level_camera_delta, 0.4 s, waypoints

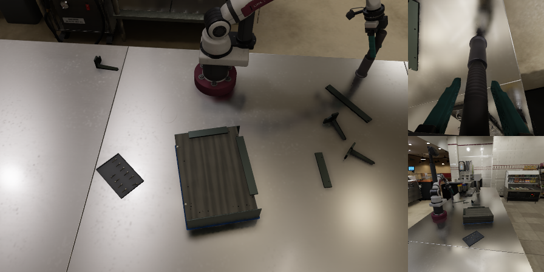R 652 969 1012, 35 90 -24, 57 0 82, 52. Camera 1108, 0 84 54, 100 0 0

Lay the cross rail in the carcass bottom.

R471441513500500501500
